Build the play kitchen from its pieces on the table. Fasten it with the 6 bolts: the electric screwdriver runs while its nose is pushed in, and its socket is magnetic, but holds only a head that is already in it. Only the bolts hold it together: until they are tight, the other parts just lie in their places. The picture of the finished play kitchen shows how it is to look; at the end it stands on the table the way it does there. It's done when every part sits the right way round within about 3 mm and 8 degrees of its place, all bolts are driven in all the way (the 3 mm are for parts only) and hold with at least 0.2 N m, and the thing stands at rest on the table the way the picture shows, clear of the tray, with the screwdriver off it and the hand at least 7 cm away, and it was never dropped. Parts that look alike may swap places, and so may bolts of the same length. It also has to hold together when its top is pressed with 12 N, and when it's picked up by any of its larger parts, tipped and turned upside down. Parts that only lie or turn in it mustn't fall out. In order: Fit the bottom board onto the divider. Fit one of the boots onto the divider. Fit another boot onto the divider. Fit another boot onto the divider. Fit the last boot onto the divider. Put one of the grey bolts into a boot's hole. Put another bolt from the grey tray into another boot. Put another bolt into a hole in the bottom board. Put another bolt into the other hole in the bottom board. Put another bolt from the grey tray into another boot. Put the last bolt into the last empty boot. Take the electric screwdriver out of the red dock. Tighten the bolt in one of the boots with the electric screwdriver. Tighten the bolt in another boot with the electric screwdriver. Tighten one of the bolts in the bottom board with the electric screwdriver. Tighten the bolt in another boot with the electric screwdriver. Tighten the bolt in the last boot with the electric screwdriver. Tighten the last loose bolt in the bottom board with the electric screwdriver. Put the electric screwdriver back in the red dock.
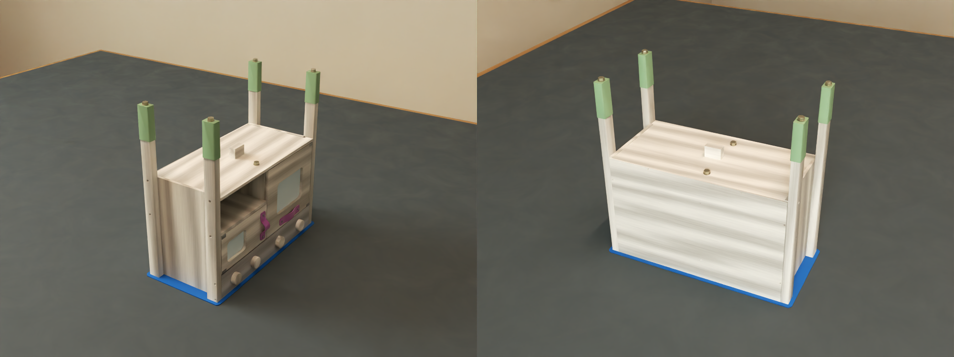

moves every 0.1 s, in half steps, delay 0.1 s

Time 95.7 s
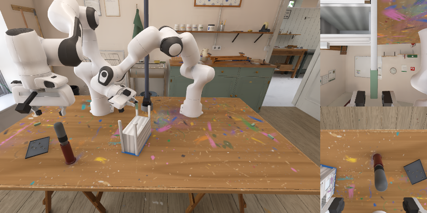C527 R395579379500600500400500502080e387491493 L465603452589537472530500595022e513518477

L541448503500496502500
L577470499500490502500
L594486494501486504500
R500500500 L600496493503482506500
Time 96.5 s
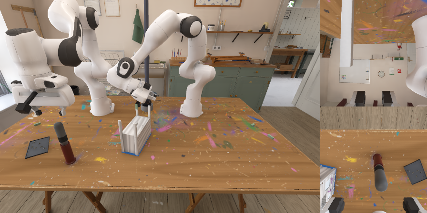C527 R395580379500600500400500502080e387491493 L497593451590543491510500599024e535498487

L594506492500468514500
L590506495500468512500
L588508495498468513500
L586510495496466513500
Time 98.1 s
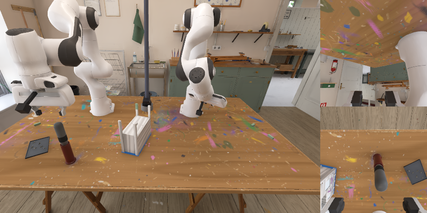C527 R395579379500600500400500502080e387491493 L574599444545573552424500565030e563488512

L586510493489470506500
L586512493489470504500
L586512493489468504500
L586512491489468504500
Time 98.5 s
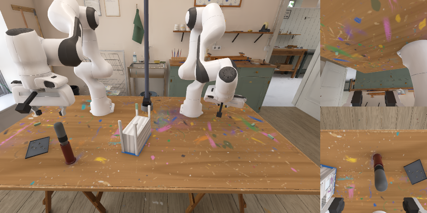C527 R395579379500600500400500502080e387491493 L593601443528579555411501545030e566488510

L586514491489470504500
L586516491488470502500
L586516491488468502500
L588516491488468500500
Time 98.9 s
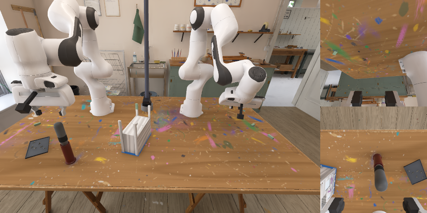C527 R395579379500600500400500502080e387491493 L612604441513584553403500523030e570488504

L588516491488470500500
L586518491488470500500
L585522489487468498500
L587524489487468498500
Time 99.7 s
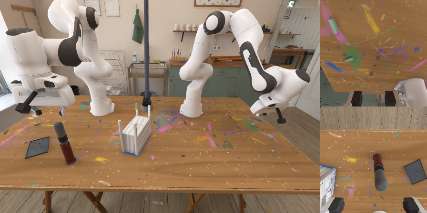C527 R395579379500600500400500502080e387491493 L650614437492592539403501477030e585494487

L590550491493482497500
L582560492493486497500
L570566492495490497500
L552564493
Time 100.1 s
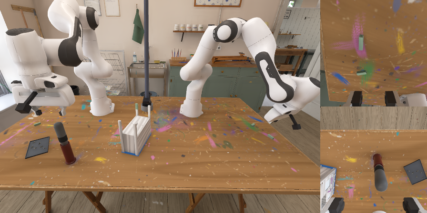C527 R395579379500600500400500502080e387491493 L669625435488594533407501464030e595503475

L532560495498498498500
L516550497
L503538495
L499522496
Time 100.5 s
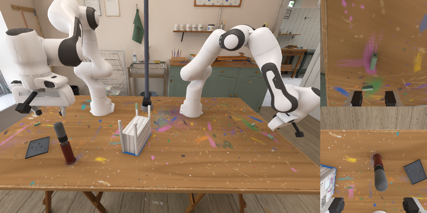C527 R395579379500600500400500502080e387491493 L675637435488594532407501463030e603512468

L500510498
hold
hold
hold
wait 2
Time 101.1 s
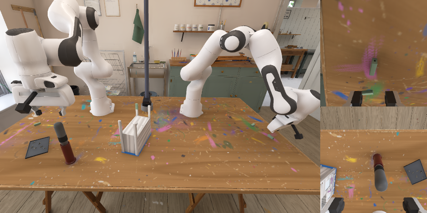C527 R395579379500600500400500502080e387491493 L675639434489594532407501463030e604513467

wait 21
L500502500500500500494
L500506500502502502500
L498512500507504503500
L498514502513506504500
L499516504517508507500
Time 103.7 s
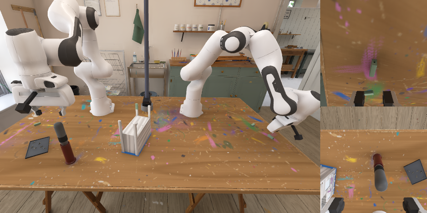C527 R395579379500600500400500502080e387491493 L675640434488593534407501464024e604515466

L501516504522510508500
L500518502524512508500
L500518500526512508500
L500516502523510506500
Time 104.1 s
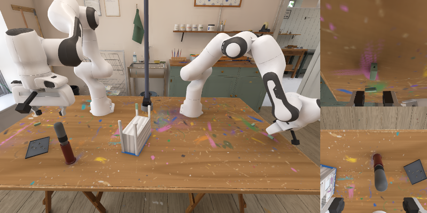C527 R395579379500600500400500502080e387491493 L675643435486586549404501471024e605521461

L498514502521508506500
L500512502517508505500
L500516502513506504500
L500518502508504501500
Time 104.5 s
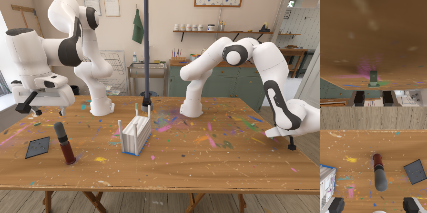C527 R395579379500600500400500502080e387491493 L675647435486577562402500478024e607528455

L500518502506502501500
L502514500
L500510500500500500500
L500506500
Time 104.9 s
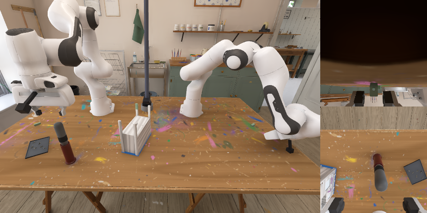C527 R395579379500600500400500502080e387491493 L675650436487574566402501480024e607532453

hold
hold
L500500500500500500476
hold
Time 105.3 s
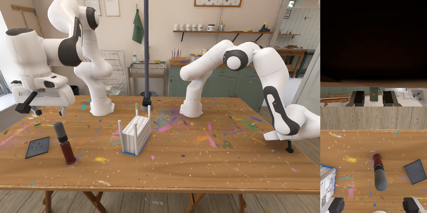C527 R395579379500600500400500502080e387491493 L675651436487574566402501480024e607533453

hold
hold
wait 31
L500498500
L500488500
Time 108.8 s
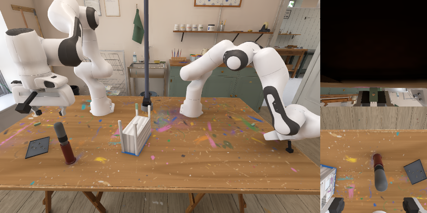C527 R395579379500600500400500502080e387491493 L675651436487574566402501480009e607533453

L500472500
L500450500
L500430502498502500500
L502412500496504501500
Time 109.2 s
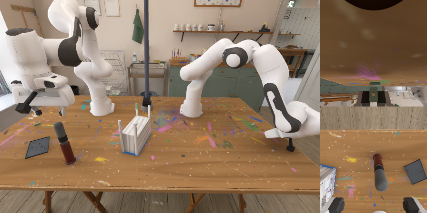C527 R395579379500600500400500502080e387491493 L675645436487574566402501480009e606529455

L499402496496508501500
L477404498492512499500
L451412500490518500500
L429428502486522500500
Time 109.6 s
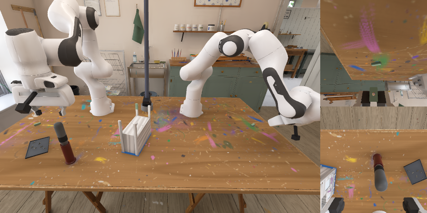C527 R395580379500600500400500502080e387491493 L674626435491577563401500486009e600515462

L413444501484524503500
L409456503483526505500
L413464503481528505500
L415474502481528505500
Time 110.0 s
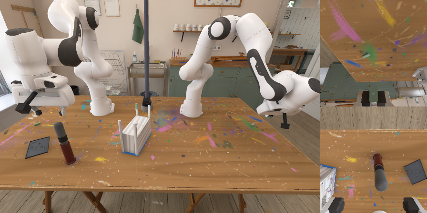C527 R395579379500600500400500502080e387491493 L656613436501584554400498504009e587499478

L415480500481528507500
L417482500481528509500
L417482500480528512500
L415482500480528512500
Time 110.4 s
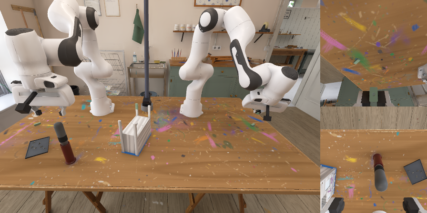C527 R395580379500600500400500502080e387491493 L638608437507591541404496526009e578491495

L413482501482528511500
L413482501484528513500
L413484501484528515500
L413486499485528517500
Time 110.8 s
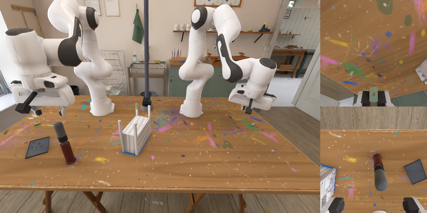C527 R395580379500600500400500502080e387491493 L619604437507596527412493547009e571488513

L413486499485528517500
L411486501485528519500
L409484501487528518500
L407484502489528518500
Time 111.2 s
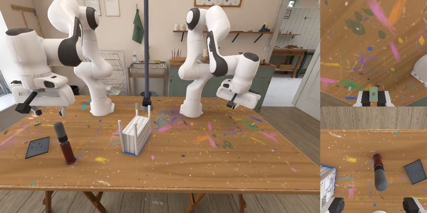C527 R395579379500600500400500502080e387491493 L600601437500599515426490566009e568489528

L409484501489528520500
L411486501490526522500
L411488501492526522500e516512534
L409490501492528524500
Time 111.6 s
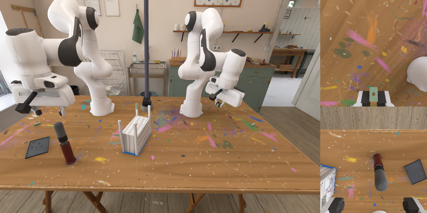C527 R395579379500600500400500502080e387491493 L580598438490599508443487581009e570492540

L409488501494528523500
L409488503496528523500
L409488503496528523500
L409490503496528525500
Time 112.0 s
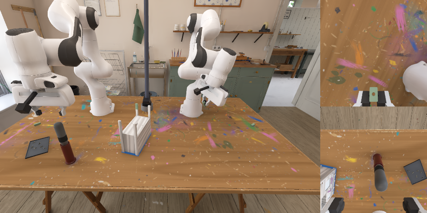C527 R395579379500600500400500502080e387491493 L561595439476597507463484592009e575494544

L409490501498526525500
L407488500500526524500
L405486500502528524500
L401486503504528524500
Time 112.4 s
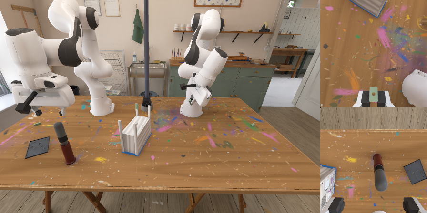C527 R395579379500600500400500502080e387491493 L541593441463592512485481597009e582494540

L397488504504526524500
L395492504504522522500
L393494502505520519500
L391496503505518517500
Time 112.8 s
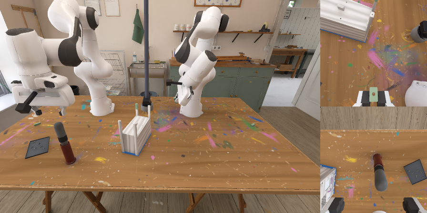C527 R395579379500600500400500502080e387491493 L520591442453585523508478597009e583491528

L391500505504516513500
L397504504504510510500
L405510502503506508500
L423516503
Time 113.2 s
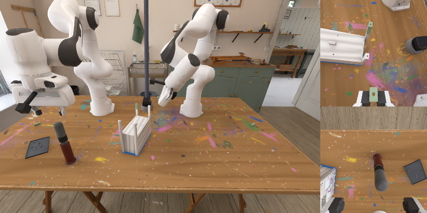C527 R395579379500600500400500502080e387491493 L497591444449580531521476595009e575488515

L442520504501500504500
L462518503
L478518502
L489510498
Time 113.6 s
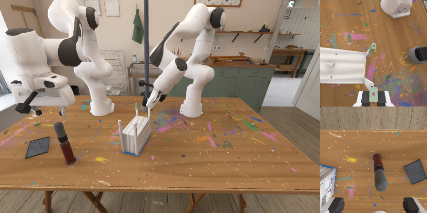C527 R395579379500600500400500502080e387491493 L485595445448579533524476594009e567488508

L496504499
hold
hold
hold
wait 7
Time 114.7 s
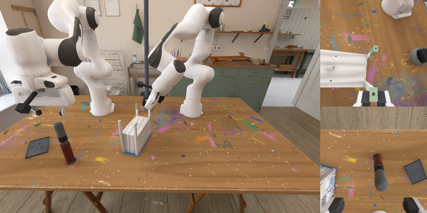C527 R395579379500600500400500502080e387491493 L483596445447578533523476594009e566488507

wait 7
L500502498
L500504498502500502500
L500506498
L500506498
L500504500
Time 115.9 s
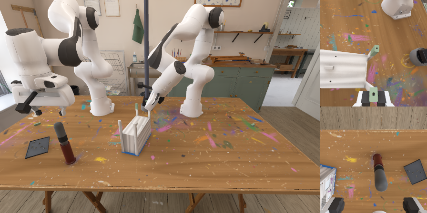C527 R395579379500600500400500502080e387491493 L483597445447578534523475594009e565488506

L502504502
L505504503
L507504503
L509504503
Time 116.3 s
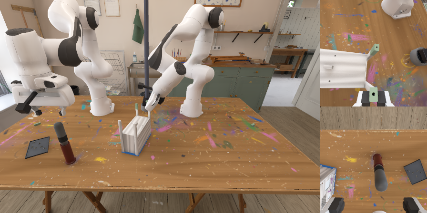C527 R395579379500600500400500502080e387491493 L484598445446577534523475594009e565488506

L509504505
L507502505496502503500
L507502503492504510500
L507502503488504514500
